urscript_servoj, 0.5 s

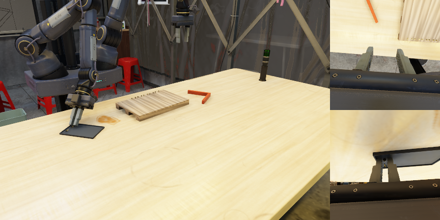R joints -54 75 -35 119 -79 24 -11, 417 -172 19, 39 -55 -74, 81 58 0, 10. L joints 4 12 -25 87 -13 73 -26, 399 451 302, 0 0 -100, 1 -100 0, 48. Torso joints 516. Base. Camera 1380 -455 477, -72 57 -40, 63 78 0
servoj([-0.9352, 1.3051, -0.6178, 2.0747, -1.3776, 0.4207, -0.1868]) # right
rq_move(232) # right
servoj([0.0740, 0.2062, -0.4419, 1.5137, -0.2257, 1.2740, -0.4453]) # left
rq_move(145) # left
set_torso([0.516])
set_base([0.000, 0.000, 0.0000])

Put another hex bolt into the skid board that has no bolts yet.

servoj([-0.9373, 1.3108, -0.6176, 2.0756, -1.3795, 0.4188, -0.1800]) # right
rq_move(255) # right
set_base([0.000, 0.000, 0.0002])
